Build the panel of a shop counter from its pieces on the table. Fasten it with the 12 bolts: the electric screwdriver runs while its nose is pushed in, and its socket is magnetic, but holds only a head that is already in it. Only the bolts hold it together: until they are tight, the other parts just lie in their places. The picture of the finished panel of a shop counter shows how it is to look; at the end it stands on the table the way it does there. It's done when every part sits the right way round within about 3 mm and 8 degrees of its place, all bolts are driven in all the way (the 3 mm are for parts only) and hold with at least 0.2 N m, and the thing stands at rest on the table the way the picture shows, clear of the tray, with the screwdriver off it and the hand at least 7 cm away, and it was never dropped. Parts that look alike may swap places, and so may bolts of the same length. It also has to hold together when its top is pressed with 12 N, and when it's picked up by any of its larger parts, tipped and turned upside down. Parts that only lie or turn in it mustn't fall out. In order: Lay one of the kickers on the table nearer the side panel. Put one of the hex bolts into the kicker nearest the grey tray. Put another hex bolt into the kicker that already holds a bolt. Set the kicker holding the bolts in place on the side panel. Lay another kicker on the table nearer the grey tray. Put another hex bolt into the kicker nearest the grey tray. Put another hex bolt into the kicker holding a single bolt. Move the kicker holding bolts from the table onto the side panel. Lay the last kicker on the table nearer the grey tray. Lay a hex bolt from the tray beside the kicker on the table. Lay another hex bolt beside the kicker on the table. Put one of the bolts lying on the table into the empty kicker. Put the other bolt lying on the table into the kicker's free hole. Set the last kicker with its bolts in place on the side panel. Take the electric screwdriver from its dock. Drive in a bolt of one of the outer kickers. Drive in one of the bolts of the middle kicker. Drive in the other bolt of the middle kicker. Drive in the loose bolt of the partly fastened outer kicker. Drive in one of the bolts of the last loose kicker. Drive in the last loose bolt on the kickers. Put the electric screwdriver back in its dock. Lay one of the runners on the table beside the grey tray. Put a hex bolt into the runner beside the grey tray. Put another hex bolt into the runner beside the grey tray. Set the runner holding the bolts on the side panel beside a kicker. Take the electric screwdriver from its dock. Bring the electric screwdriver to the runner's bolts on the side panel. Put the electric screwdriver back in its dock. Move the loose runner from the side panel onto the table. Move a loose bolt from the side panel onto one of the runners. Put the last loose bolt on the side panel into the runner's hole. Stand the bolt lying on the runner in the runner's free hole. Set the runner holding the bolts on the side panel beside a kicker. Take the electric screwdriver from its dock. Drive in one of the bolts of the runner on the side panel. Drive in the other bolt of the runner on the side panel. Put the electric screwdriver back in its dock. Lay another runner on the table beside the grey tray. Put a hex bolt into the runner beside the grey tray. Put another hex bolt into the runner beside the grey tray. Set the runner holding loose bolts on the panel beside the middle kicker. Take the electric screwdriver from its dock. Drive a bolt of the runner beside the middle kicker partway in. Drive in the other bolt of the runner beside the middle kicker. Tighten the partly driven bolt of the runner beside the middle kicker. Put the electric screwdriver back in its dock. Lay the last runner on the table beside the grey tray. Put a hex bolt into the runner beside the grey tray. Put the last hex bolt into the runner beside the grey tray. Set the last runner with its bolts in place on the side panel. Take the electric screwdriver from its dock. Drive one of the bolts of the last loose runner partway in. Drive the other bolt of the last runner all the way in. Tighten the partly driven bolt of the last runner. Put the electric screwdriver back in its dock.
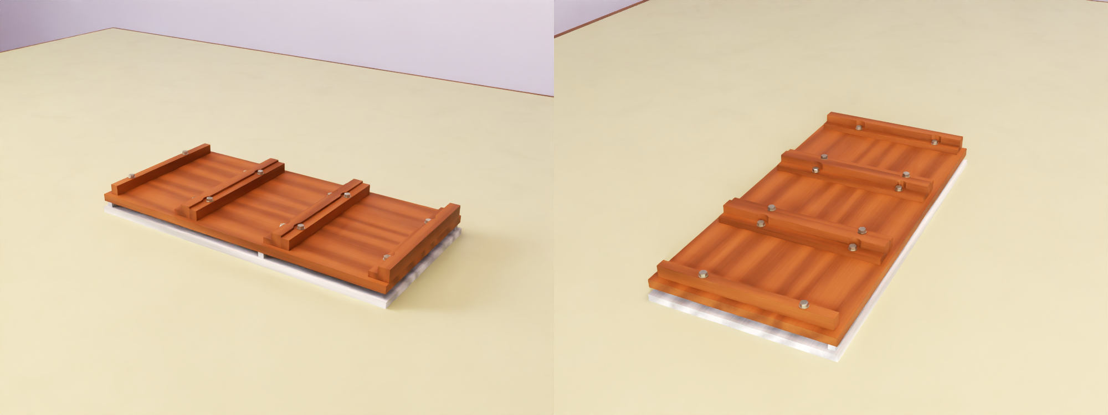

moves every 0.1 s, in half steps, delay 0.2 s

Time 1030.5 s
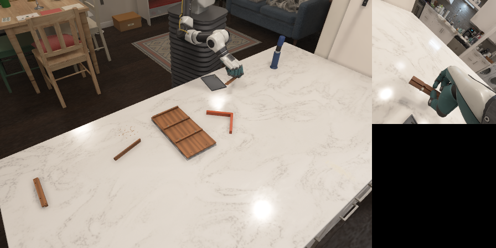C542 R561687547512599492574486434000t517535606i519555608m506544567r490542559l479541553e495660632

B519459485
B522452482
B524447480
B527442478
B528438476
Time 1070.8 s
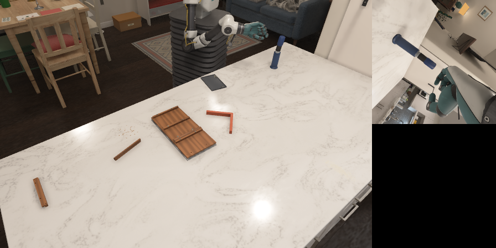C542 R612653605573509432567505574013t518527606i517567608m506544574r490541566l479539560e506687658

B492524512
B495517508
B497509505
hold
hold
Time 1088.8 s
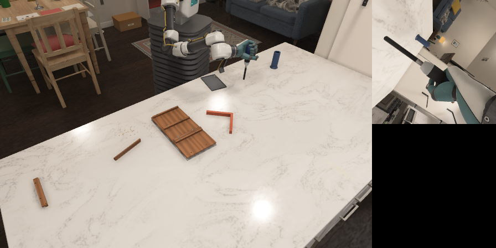C542 R586652542595509471529505596000t535562604i520536571m505535570r491532566l476536554e470660578

B489446500
B489446499
Rl507513502 B489446499
B489446500
B489446500
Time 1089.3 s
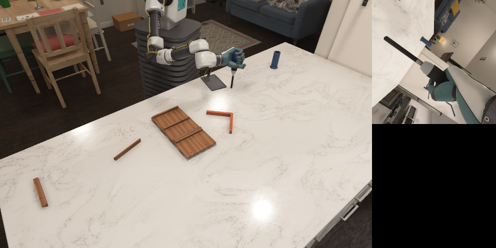C542 R566652521595509471529505596000t535562604i520536571m505535570r491532566l476537554e451660557

B489446500
Rm500510485 B489446500
B489447500
B489448500
B490450500
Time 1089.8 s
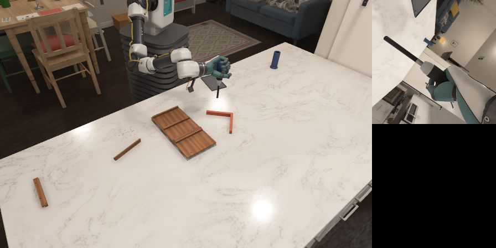C542 R547652500595509471529505596000t535562604i520536571m505535570r491531565l476537554e431660536

Rl507513501 B490450500
B490452499
B490453499
B491455500
B491457500
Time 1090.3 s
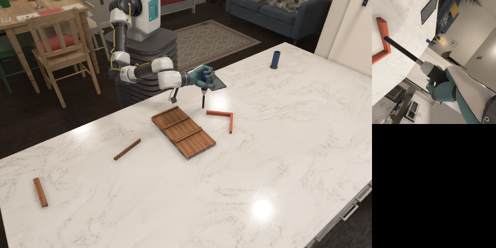C542 R529652480595509471529505596000t535562604i520536571m506535570r491531565l476537554e413660517

Rm499510485 B492460500
B492462500
B493464500
B493467500
B494469500
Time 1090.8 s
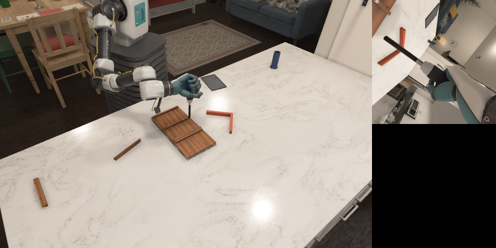C542 R514652464595509471529505596000t535562604i520536571m505535570r491531565l476537554e399660501

B494472500
B495475500
B495478500
B496481500
Rr498510482 B497484500
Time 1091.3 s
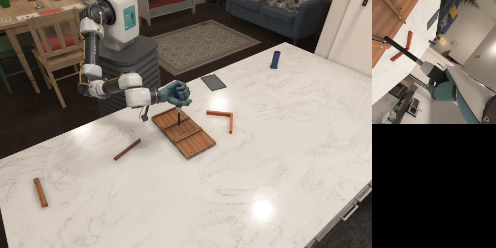C542 R503652453595509471529505596000t535562604i520536571m505535570r491531565l476537554e389660491

B497487500
B498490500
Rm500510485r499510482 B499494500
hold
hold
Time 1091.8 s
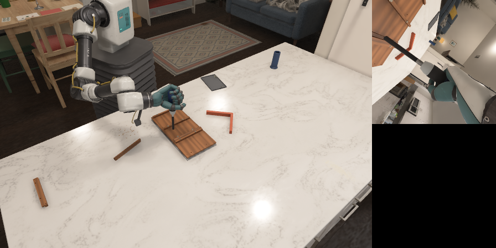C542 R498652447595509471529505596000t535562604i520536571m505535570r490531565l476537554e385660486

Ri501507484
hold
hold
Rr500510482l508512500
hold
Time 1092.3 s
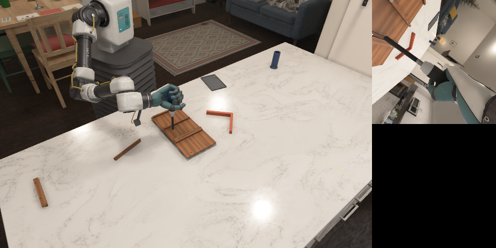C542 R498652447595509471529505596000t535562604i520536571m506535570r491531565l476537554e384660486

hold
hold
hold
hold
Rl507513501
hold
hold
Rm499510485r499511483
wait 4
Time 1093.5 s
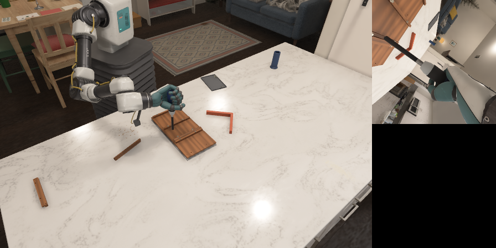C542 R498652447595509471529505596000t535562604i520536571m505535570r491531565l476537554e384660486

hold
hold
hold
hold
Ri500508483
Rm500510485r499511484
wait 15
Rm499510485
hold
Rr498511484
Rl507513501
hold
Rr499511484
hold
hold
Ri501507483
hold
hold
hold
hold
Rm500510485
hold
hold
Rr500511484
hold
hold
hold
Ri500507483r499511484
hold
hold
hold
hold
hold
hold
hold
hold
hold
hold
hold
Rm499510485
hold
hold
hold
hold
hold
Rr498511484
hold
hold
Rr499511484
hold
hold
hold
Rm500510485
hold
hold
hold
hold
hold
hold
Rr500511484
hold
hold
hold
hold
Rr499511484
hold
hold
R502496504
R508498507
R518502514
R532506522
R547510529500500500500
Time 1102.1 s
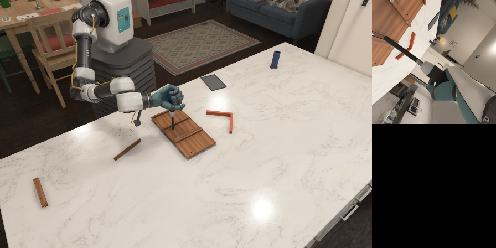C542 R500653448595509471529505596000t535562604i520536571m506535570r491531565l476537554e386661487

R563514535m499510485
R569514539
R568514537
R556510531i501507483
R539506522
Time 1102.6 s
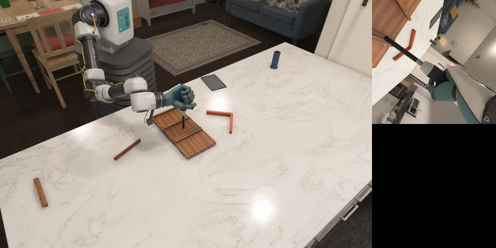C542 R513656455595509471529505596000t535562604i520536571m505535570r491531565l476537554e402667495

R520502515
R509498509500500500500
hold
R499496503r498511484
hold
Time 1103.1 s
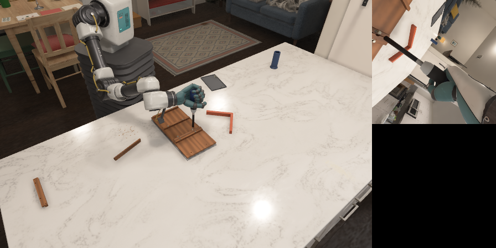C542 R520659459595508471529505596000t535562604i520536571m505535570r491531565l476537554e407667498

Rm500510485
Rl508512500
hold
hold
Rr499511485
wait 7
Ri500508484
Rr500511485
hold
hold
hold
Rm499510485
hold
Rr499511485l507513501
hold
hold
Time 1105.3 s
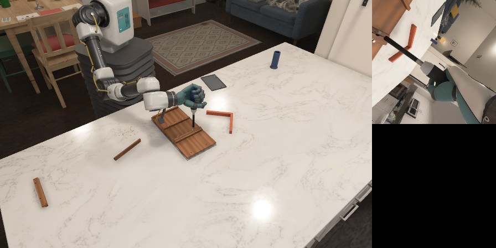C542 R520659459595508471529505596000t535562603i520536571m505535570r491531565l476537554e407667498

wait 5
Rm500510485
Rr498511484
Ri501507483
hold
hold
hold
Rr499511484
hold
Rl508512500
hold
hold
hold
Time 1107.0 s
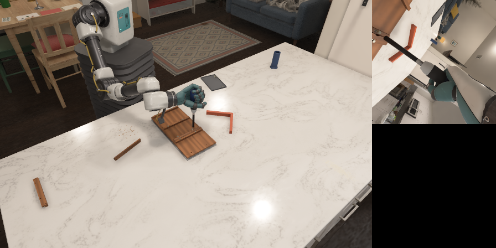C542 R520659459595508471529504596000t535562603i520535571m506535570r491531565l476537554e407667498

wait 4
R497498504
R495500503r500511484
R490506502
R490508502
R492510502
R496504502
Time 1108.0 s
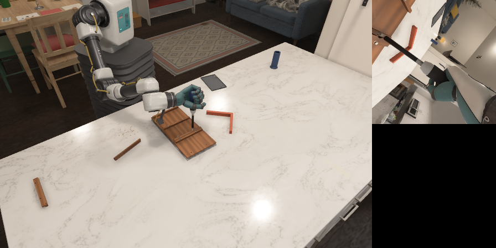C542 R519661459595508471529505596000t535562603i520535571m506535570r491531565l476537554e406668498

R498502501i500508484r499511485
R503502501
R503502501
R505502502
R504500503m499510486
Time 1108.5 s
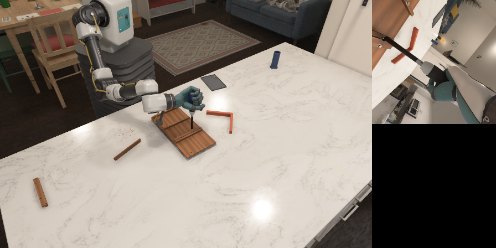C542 R519662458595509471529504596000t535562603i519536571m506535570r491531565l476537554e406668498

hold
R502500504
hold
Rl507513501
hold
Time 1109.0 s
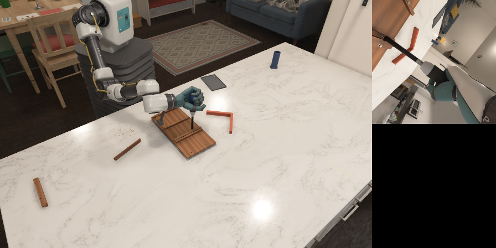C542 R519662458595510471529505596000t535562603i519535571m505535570r491531565l476537554e407668498

Rr498511485
hold
hold
hold
hold
